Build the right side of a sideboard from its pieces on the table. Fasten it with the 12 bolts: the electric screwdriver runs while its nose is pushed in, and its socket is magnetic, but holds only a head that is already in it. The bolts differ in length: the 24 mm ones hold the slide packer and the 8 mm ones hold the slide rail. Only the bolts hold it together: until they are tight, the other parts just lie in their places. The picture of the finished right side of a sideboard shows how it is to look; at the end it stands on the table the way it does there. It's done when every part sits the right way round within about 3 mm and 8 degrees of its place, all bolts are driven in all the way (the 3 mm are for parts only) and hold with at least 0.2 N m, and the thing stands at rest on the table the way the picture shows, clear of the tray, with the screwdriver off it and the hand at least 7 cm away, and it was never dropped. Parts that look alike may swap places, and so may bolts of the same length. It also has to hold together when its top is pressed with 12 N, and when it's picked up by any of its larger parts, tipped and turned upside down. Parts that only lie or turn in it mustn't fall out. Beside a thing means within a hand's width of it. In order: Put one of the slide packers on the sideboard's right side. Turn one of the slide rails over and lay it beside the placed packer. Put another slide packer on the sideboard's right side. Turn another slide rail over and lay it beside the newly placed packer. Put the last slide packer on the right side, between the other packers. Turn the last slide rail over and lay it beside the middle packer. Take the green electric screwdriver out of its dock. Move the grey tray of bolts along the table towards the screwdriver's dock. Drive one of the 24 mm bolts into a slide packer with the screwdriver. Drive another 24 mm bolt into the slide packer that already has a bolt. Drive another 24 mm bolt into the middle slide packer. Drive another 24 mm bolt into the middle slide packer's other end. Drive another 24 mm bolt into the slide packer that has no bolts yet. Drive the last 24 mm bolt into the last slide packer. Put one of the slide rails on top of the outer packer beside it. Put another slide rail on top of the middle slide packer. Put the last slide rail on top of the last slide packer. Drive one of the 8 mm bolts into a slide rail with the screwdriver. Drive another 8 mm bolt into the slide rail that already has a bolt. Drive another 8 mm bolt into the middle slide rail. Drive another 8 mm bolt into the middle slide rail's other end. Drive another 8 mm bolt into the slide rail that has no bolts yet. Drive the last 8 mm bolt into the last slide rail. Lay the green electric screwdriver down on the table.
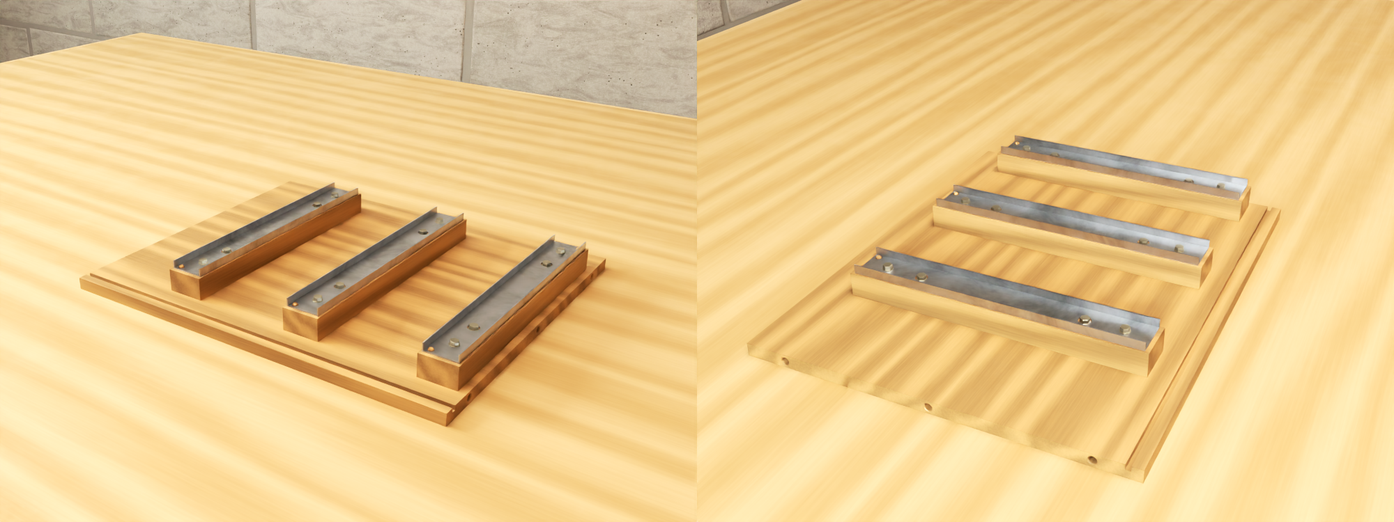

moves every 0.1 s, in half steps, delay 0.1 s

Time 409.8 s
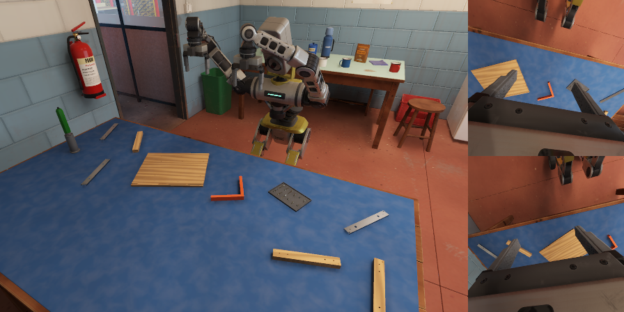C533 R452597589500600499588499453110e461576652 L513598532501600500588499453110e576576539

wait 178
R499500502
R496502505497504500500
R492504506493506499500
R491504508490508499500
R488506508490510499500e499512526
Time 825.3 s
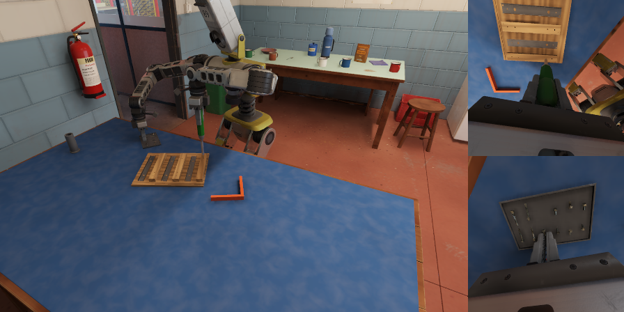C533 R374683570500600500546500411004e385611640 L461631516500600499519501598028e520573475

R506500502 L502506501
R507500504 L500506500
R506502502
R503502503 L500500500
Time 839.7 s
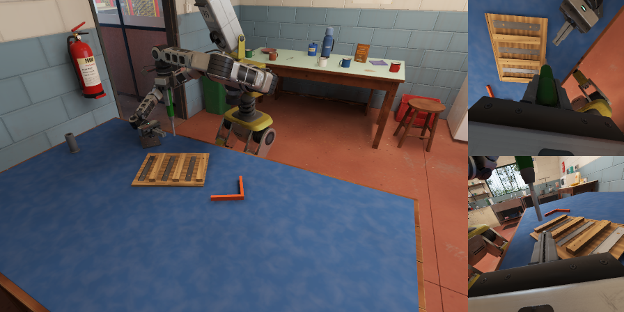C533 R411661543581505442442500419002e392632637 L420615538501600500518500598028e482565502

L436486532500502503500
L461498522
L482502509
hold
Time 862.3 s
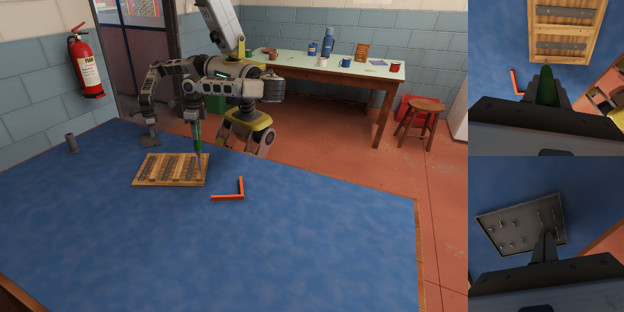C533 R383683580501600499461501592002e387609650 L460633488500600500520500598028e531578473

hold
hold
hold
hold
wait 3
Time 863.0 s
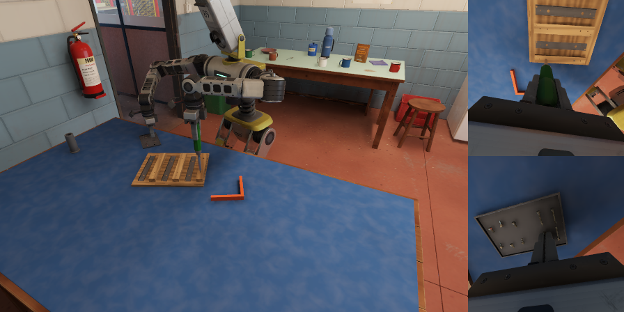C533 R383683580501600499461501592002e387609650 L460633488500600500520500598028e531578473

hold
hold
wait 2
R500498500 L500500500
R500480500 L500504500
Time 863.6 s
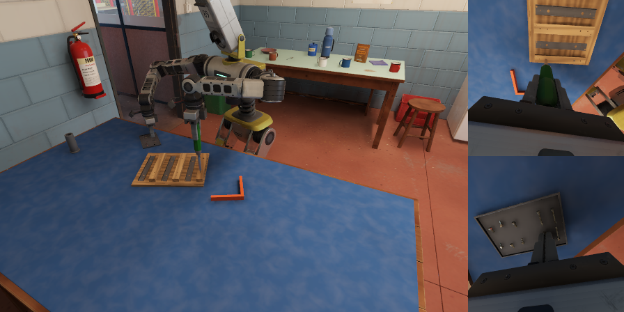C533 R383683580501600499461501592002e387609650 L460633488500600500520500598028e531578473

R501460498497496500500 L500508500
R507454482482484503500 L500510500
R514460468468470504500 L500512500
R520472462456460505500 L502510501
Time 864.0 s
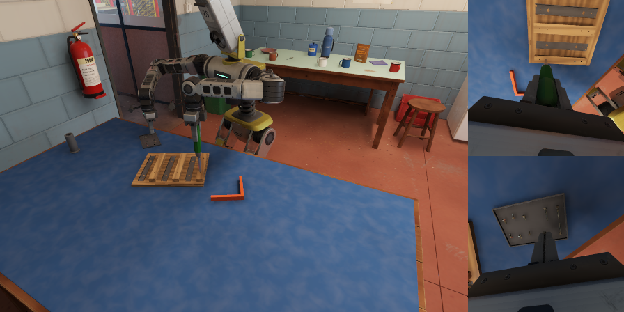C533 R384676578499599490453509588002e388607653 L460635488500600500520500598028e531579472

R524484457451454505500 L500512500
R523488454451454505500 L501514498
R525488455451454505500 L501514498
R526488457449454504500
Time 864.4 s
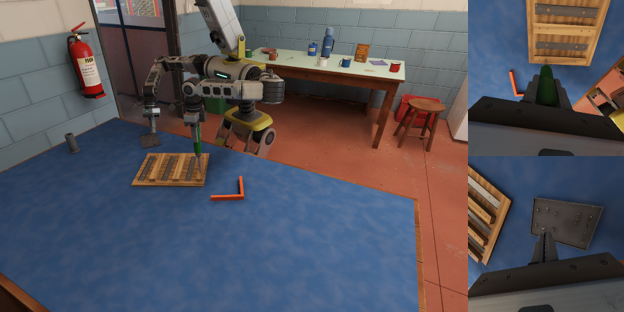C533 R390671567506588452424535554002e393604663 L460636488500600500520500598028e531580472

R527488460449454504500 L500512500
R524488463452458504500
R523486464456460505500
R524486465458460506500 L501512498
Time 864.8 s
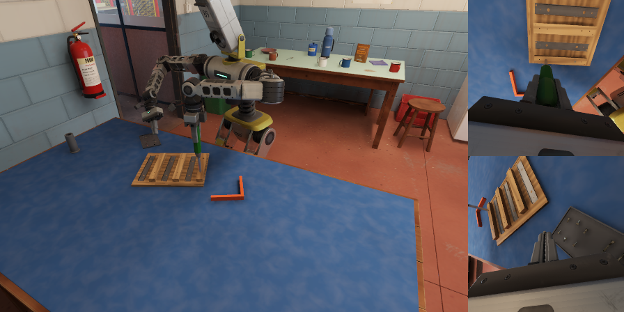C533 R395669560521569431412545518002e394605665 L460636488500600499520501598028e530580472

R524488468458460506500e499540489
R526488467456458505500
R529484467452456504500
R530480465448456506500
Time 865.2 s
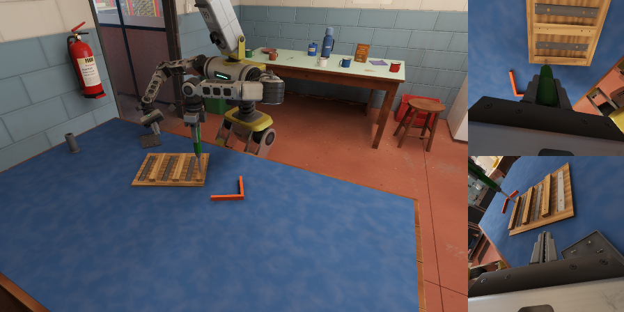C533 R400666553542546422412540476002e394613662 L460637488500600500520500598028e531580472

R530484468448454506500 L503512500
R530484471449454507500
R530484471451454505500 L501512498
R528488474455458506500
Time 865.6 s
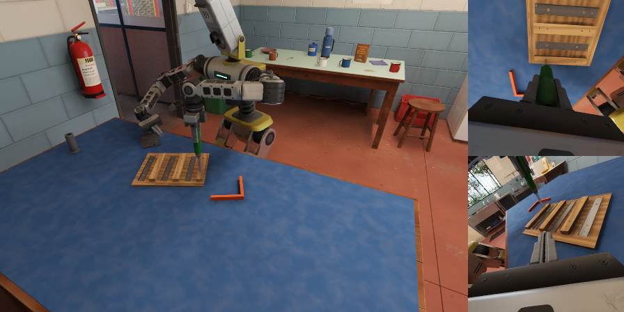C533 R408662546570515430429516432002e393630648 L460637488500600499520501598028e531580472

R521490481465468504500 L500512500
R515494489476478503500
hold
R501500498497498500500 L501512498
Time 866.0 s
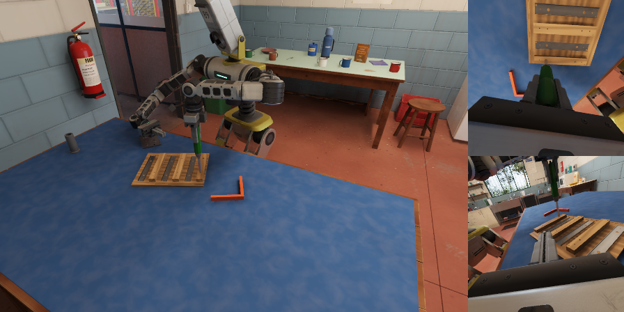C533 R411660543581505442442500419002e394635639 L460637488500600499520501598028e530580472

hold
hold
hold
L500512500
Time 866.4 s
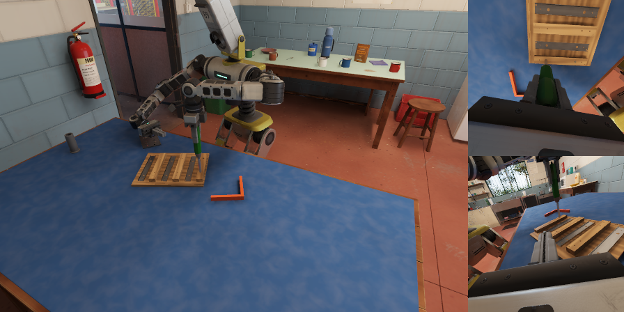C533 R411660543581504442442500419002e394636638 L460637488500600500520500598028e531580472

hold
hold
L501512498
hold
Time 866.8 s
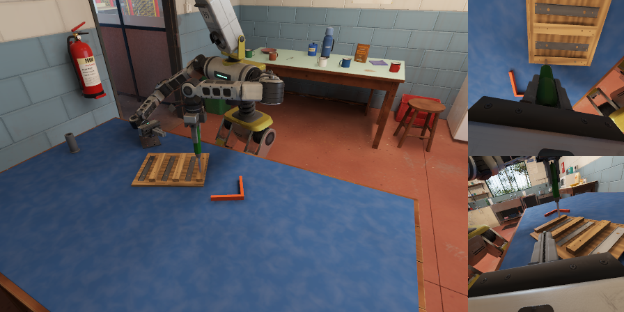C533 R411660543581505442442500419002e394636638 L460637488500600499520501598028e530581472

hold
hold
hold
hold
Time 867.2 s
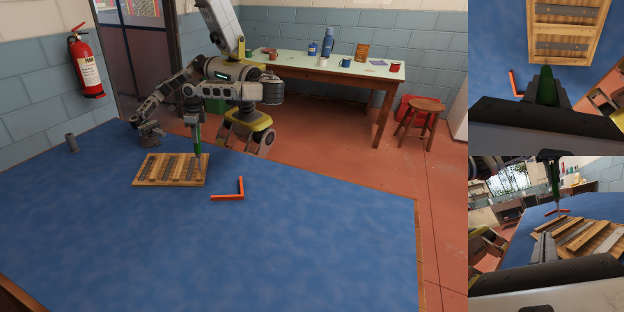C533 R411660543581505442442500419002e394636638 L460637488500600499520500598028e530581472

L500512500
hold
hold
L501512498
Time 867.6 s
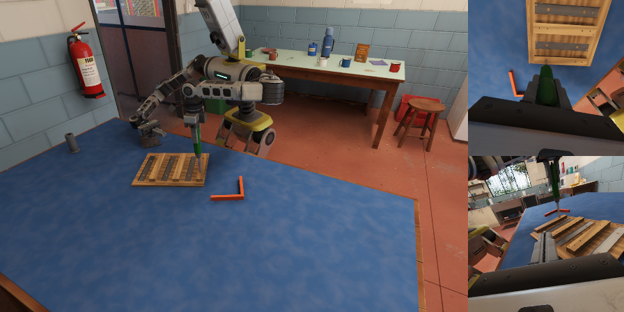C533 R411660543581505442442500419002e394636638 L460637488500600499520501598028e530581472

hold
hold
hold
hold
